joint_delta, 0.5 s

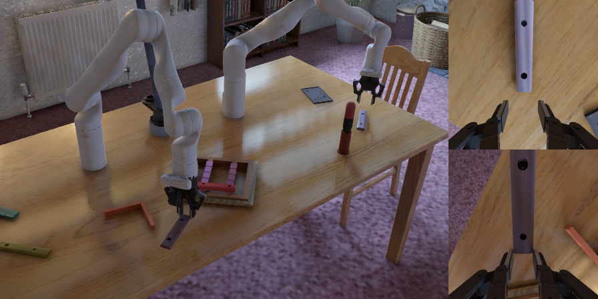R joints 23 43 24 89 -21 52 -49, 574 -255 90, 0 0 -100, -84 -54 0, 31. L joints -42 52 28 77 -26 58 128, 382 809 65, 0 0 -100, -81 -59 0, 48. Camera 1621 -916 1126, -66 51 -55, 60 80 2

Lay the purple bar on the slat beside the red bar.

R534414408594595459732490
